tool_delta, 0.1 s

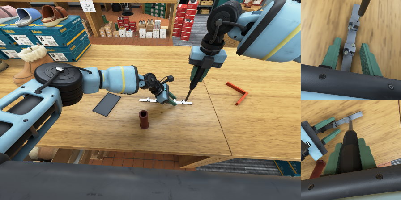R 201 298 346, -1 100 -2, 98 1 -22, 27. L 138 476 356, 74 67 -5, -7 1 -100, 35. Base. Camera 1258, 0 80 60, 100 0 0

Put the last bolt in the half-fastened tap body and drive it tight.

R500500506500500500473 L500501500500500500466 B500500500
